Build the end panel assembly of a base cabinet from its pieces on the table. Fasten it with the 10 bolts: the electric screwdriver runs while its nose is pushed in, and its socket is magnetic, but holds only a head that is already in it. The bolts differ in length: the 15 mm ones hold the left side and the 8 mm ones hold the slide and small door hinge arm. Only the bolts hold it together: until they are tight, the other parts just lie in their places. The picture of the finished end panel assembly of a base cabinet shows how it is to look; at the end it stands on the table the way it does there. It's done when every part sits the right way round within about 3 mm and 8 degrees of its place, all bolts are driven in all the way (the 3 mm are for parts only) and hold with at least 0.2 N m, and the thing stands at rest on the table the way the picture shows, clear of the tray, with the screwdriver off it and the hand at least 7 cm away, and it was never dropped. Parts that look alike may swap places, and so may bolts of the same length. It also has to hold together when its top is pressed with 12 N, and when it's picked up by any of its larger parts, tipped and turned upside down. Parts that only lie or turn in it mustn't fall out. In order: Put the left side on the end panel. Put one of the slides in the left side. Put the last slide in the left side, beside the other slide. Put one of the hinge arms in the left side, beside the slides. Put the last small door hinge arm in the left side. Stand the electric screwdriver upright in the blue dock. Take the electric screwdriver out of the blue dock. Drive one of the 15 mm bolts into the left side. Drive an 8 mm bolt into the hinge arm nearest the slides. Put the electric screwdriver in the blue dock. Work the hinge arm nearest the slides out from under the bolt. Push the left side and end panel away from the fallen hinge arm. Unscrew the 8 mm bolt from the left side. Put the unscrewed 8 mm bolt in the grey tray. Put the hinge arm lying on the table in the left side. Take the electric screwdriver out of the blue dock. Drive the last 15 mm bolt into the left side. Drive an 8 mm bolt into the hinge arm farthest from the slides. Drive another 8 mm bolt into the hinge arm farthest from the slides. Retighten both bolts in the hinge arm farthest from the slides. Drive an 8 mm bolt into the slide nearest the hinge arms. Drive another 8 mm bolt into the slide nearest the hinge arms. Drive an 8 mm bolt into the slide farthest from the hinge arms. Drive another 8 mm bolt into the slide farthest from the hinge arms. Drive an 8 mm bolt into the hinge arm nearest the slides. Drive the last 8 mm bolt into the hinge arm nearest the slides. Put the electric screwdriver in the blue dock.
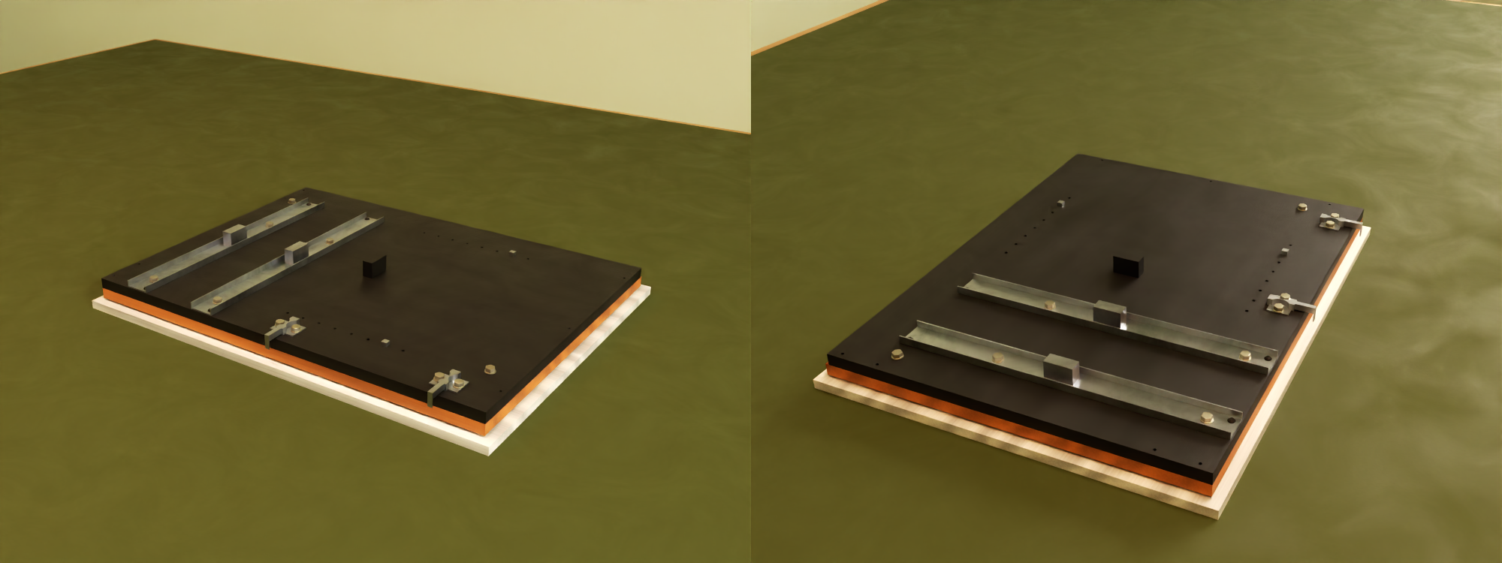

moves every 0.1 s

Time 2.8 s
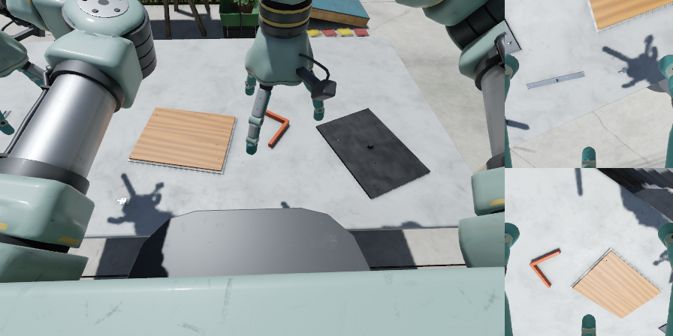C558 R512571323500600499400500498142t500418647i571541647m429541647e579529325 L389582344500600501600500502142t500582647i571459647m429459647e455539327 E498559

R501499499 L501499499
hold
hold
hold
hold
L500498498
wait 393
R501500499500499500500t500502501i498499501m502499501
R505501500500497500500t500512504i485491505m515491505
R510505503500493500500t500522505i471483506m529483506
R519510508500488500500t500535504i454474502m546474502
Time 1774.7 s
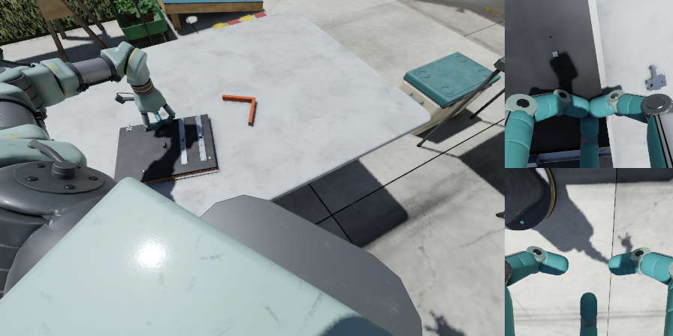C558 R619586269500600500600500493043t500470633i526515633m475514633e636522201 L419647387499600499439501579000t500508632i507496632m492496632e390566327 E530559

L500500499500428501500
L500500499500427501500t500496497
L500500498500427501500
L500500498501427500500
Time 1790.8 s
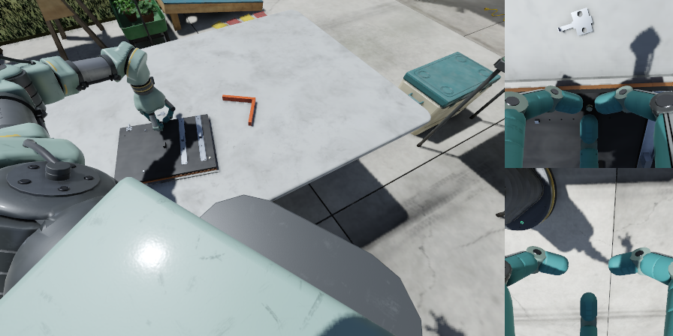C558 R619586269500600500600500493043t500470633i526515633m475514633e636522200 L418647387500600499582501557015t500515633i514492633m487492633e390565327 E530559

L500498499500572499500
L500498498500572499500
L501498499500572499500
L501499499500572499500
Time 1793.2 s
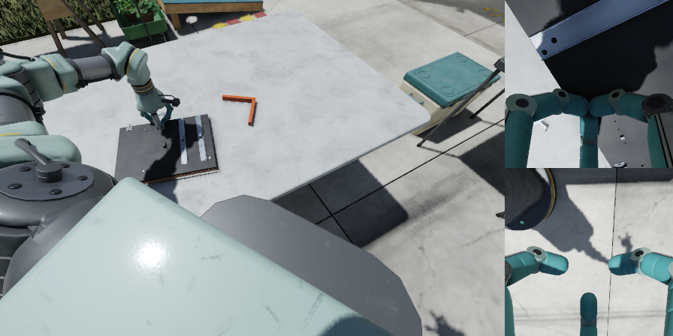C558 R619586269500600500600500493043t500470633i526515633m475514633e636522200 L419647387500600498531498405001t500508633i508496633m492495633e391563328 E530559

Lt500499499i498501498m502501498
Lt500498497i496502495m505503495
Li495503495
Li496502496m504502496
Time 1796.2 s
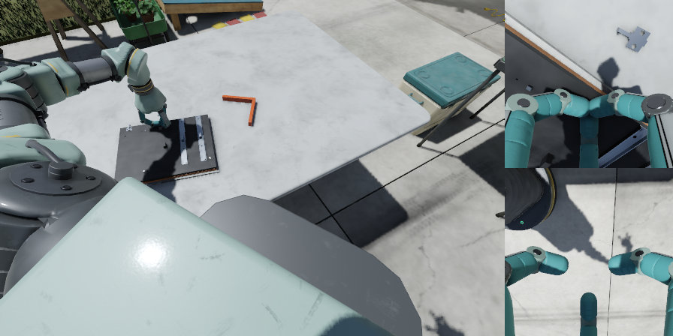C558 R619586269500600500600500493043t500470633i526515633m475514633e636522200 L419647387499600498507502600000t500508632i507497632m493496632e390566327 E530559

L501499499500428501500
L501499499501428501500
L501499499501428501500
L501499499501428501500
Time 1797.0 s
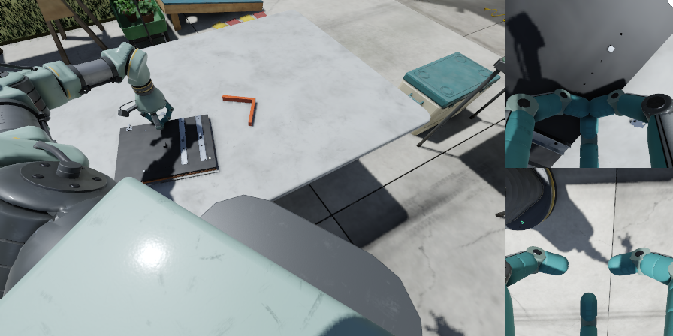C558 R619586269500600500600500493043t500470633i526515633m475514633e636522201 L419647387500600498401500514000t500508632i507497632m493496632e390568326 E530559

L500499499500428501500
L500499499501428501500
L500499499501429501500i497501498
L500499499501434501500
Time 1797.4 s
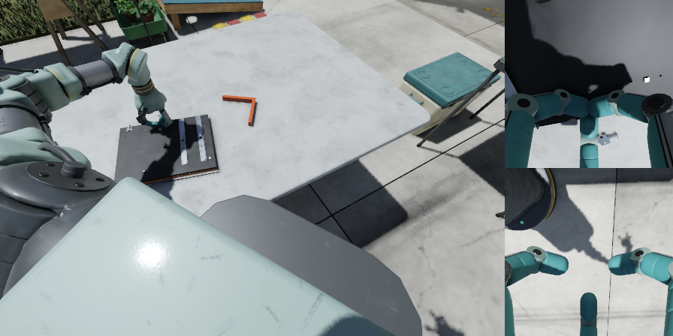C558 R619586269500600500600500493043t500470633i526515633m475514633e636522201 L419647387500600498413499451000t500508632i507497632m493496632e390569326 E530559

L500499499500446500500
L500499499500460500500
L499499499500476500500
hold
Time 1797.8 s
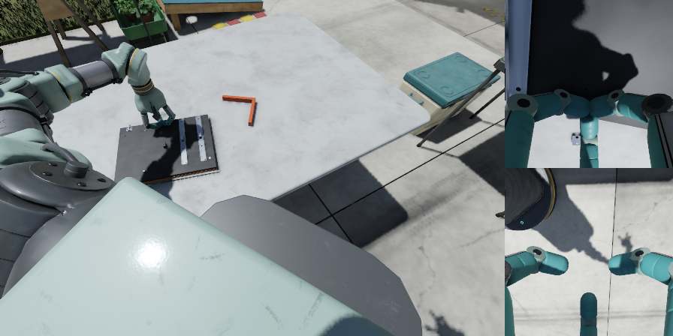C558 R619586269500600500600500493043t500470633i526515633m475514633e636522201 L419647387500600498448499415000t500508632i507497632m493496632e390571326 E530559

hold
hold
hold
hold
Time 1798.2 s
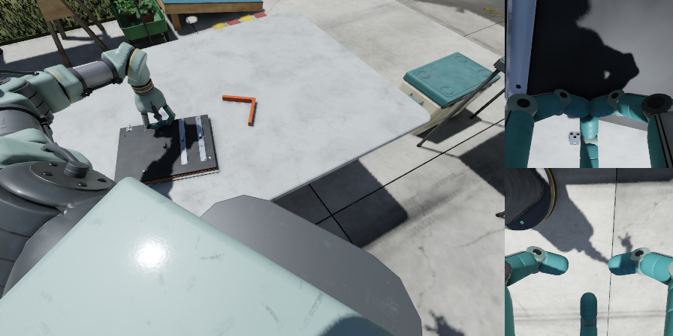C558 R619586269500600500600500493043t500470633i526515633m475514633e636522201 L419647387500600498450499413000t500508632i507497632m493496632e390571325 E530559

hold
hold
L500499499i498501499m502502498
Lt500499500i499500500m501501500
Lt500501500i501500500m499500500
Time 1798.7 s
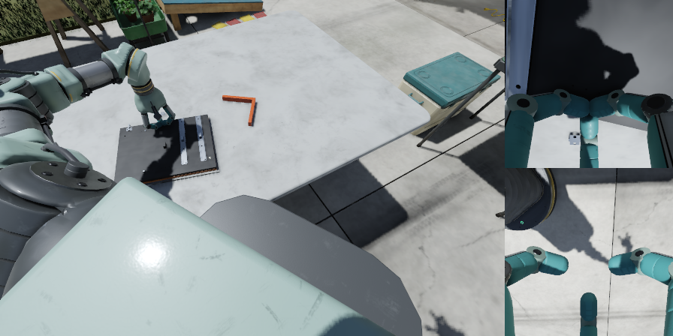C558 R619586269500600500600500493043t500470633i526515633m475514633e636522201 L419647387500600498450499413000t500508632i507496632m493496632e390571325 E530559

Lt500502500i502499500m498499500
Lt500504500i503498500m497498500
Lt500505500i504497500m496497500
Lt500506500i506496500m495497500
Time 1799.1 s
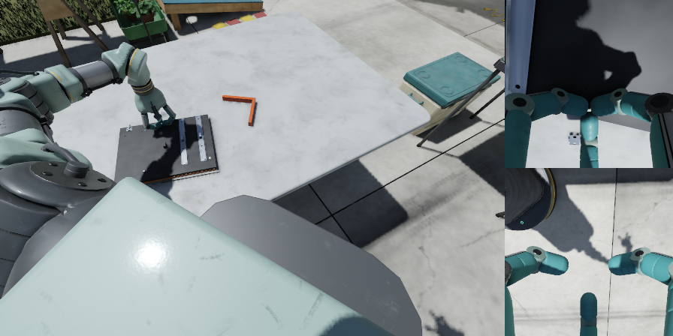C558 R619586269500600500600500493043t500470633i526515633m475514633e636522200 L419647387500600498450499414005t500511632i509495632m491495632e390571325 E530559

Lt500505500
Lm497498500
Li502499501
hold
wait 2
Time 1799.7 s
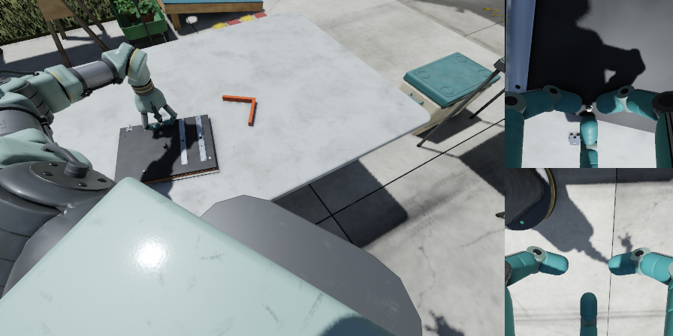C558 R619586269500600500600500493043t500470633i526515633m475514633e636522200 L419648387500600498450499414017t500517632i515492633m486492632e390571325 E530559

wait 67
Lt500499500i499501499m501500500
Lt500497499i496502497m503502498
L500499498500502500500i495503497m504503498
L500499498500508500500t500497499
L500499499500519500500t500501501i502499502m499499502
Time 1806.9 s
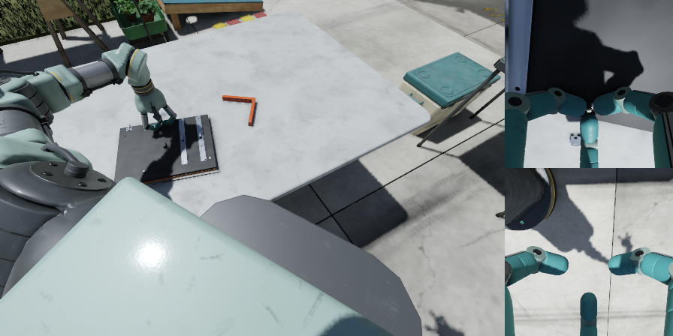C558 R619586269500600500600500493043t500470633i526515633m475514633e636522200 L419648387500600498447499415009t500514631i510494630m489494630e390571325 E530559

L500498499500534499500
L500498499500549499500i503498502
L500498499500560499500i501499501
L500498499500567499500
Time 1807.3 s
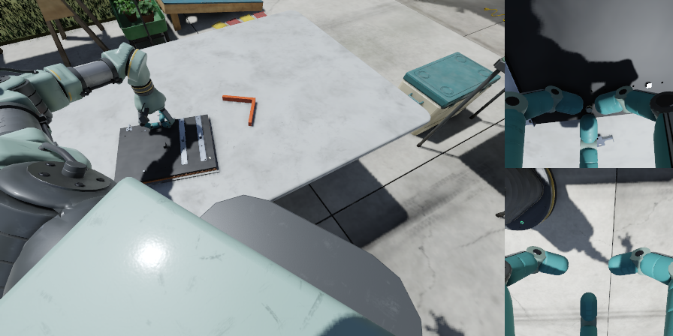C558 R619586269500600500600500493043t500470633i526515633m475514633e636522200 L419648387500600498413499451014t500515632i513492632m487492633e390570326 E530559

L500498499500570499500
L500498499500571499500
L500498498500572499500
L500498498500572499500
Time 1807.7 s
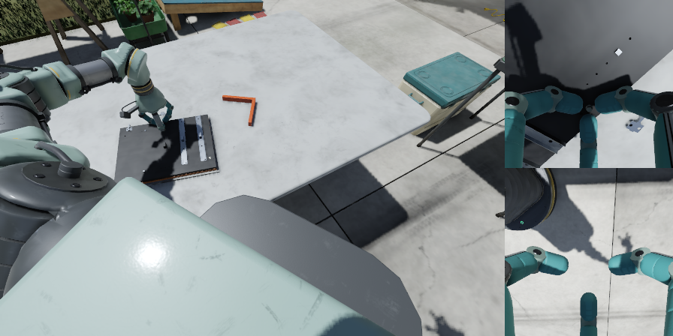C558 R619586269500600500600500493043t500470633i526515633m475514633e636522200 L419647386500600498402501522014t500515632i513492633m487492633e390568326 E530559

L500498498500572499500
L500498499500572499500
L500499499500572499500
L500499499500572499500
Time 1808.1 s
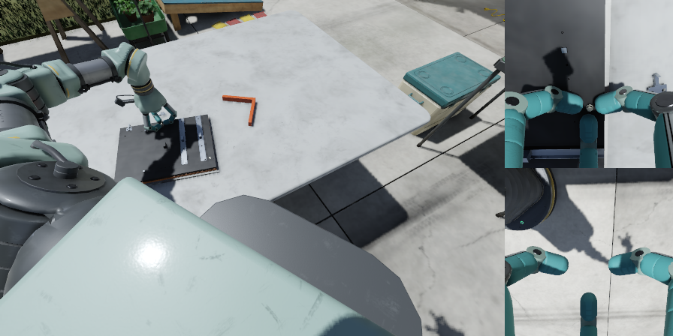C558 R619586269500600500600500493043t500470633i526515633m475514633e636522200 L419648386500600498444502583014t500515632i513492633m487492633e390567327 E530559

L500499499500572499500
L500498499500572499500
L500498499500572499500
L500498499500572499500
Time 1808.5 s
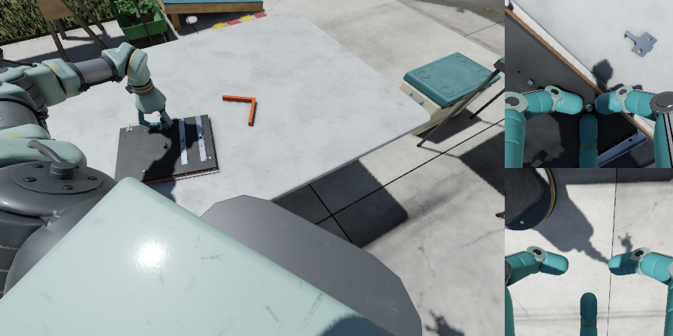C558 R619586269500600500600500493043t500470633i526515633m475514633e636522200 L419648386499600498506502600014t500515632i513492633m487492633e390566327 E530559

L500498499500572499500
L500499499500572499500
L500498499500572499500
L500499499500572499500
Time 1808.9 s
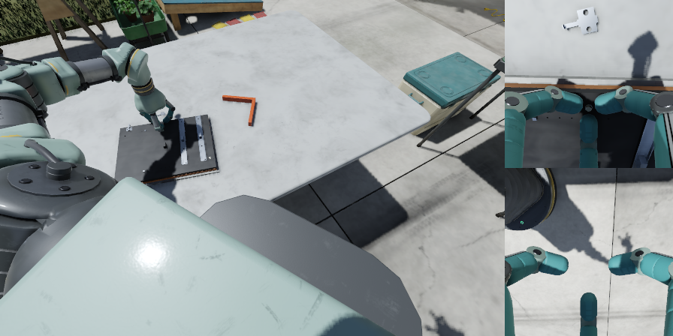C558 R619586269500600500600500493043t500470633i526515633m475514633e636522200 L419648387499600498572502569014t500515632i513492633m487492633e391565327 E530559

L500498499500572499500
L500498499500572499500
L500498498500572499500
L500498499500572499500
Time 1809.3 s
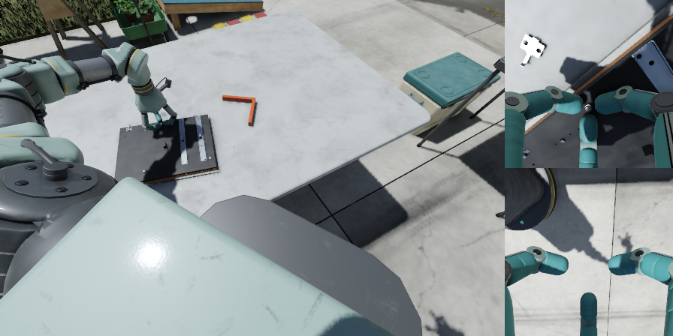C558 R619586269500600500600500493043t500470633i526515633m475514633e636522200 L419647387499600499600501492014t500515632i513492633m487492633e390564327 E530559

L500499499500572499500
L500499499500572499500
L499499499500570499500
L500498499500565499500
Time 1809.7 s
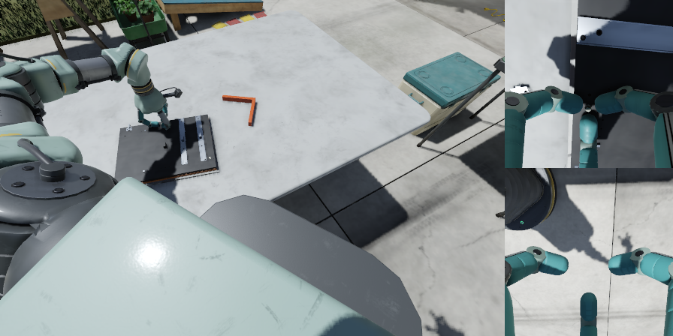C558 R619586269500600500600500493043t500470633i526515633m475514633e636522200 L419647387500600499568499427014t500515632i513492633m487492633e390564328 E530559

L500498499500552499500
L500498499500538500500
L500498499500523500500
hold
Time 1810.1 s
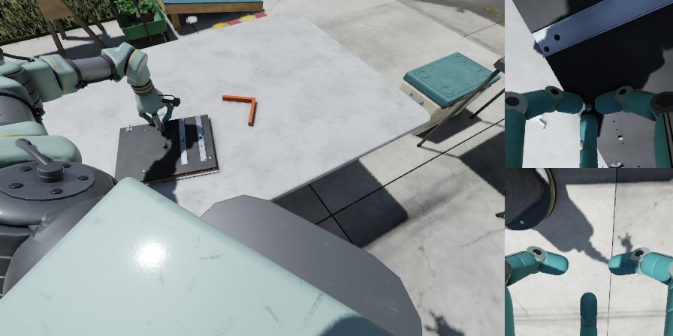C558 R619586269500600500600500493043t500470633i526515633m475514633e636522200 L419647387500600499535499406014t500515632i513492633m487492633e390563328 E530559

hold
hold
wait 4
Lt500498500i499501500m502501500
Lt500495500i496503500m504503500
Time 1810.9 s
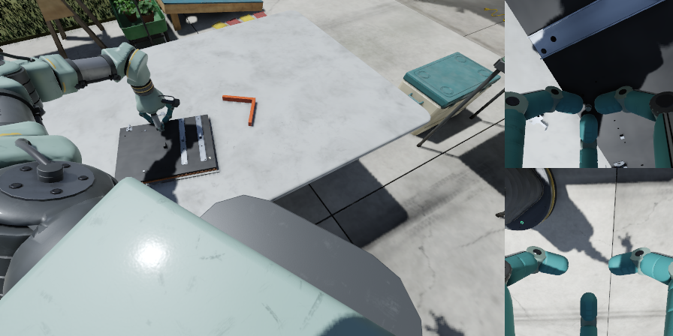C558 R619586269500600500600500493043t500470633i526515633m475514633e636522200 L419647387500600499531499405013t500515632i513493633m488492633e390563328 E530559

hold
Lt500495500i496502500m505503500
Lt500496500i495502500m505503500
Lt500496500i495502500m505503500
